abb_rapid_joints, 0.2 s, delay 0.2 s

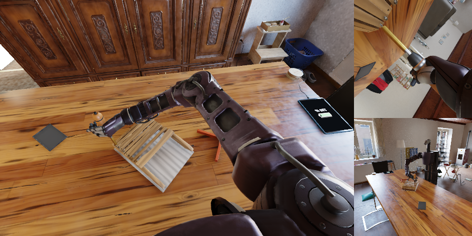R joints 78 14 -126 64 -138 -44 124, 555 116 196, 65 76 -8, -76 63 -16, 0, tips 15 59 95, 17 62 105, 4 35 101, -10 50 100, -20 77 91. Torso joints 738. Base. Head -24 53. Camera 120 -32 691, 55 -24 -80, -41 -91 0
MoveAbsJ [77.5,14.1,-126.0,63.7,-138.5,-44.2,124.4], vmax, fine, tool0;
g_MoveTo 0.0;
Set_thumb [15.4,58.6,95.1];
Set_index [17.4,62.2,105.3];
Set_middle [4.2,34.7,101.5];
Set_ring [-10.0,49.7,100.3];
Set_little [-20.2,77.0,90.6];
Set_torso [738.1];
Set_base [0.0,0.0,0.0];
Set_head [-24.0,53.1];

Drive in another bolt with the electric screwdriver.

MoveAbsJ [77.2,14.0,-126.2,63.3,-138.5,-44.5,124.5], vmax, fine, tool0;
Set_thumb [19.4,78.6,78.1];
Set_index [16.9,52.3,104.0];
Set_middle [4.2,29.7,98.5];
Set_ring [-10.0,50.1,101.1];
Set_little [-23.6,77.8,90.4];
Set_base [-0.1,0.0,0.0];
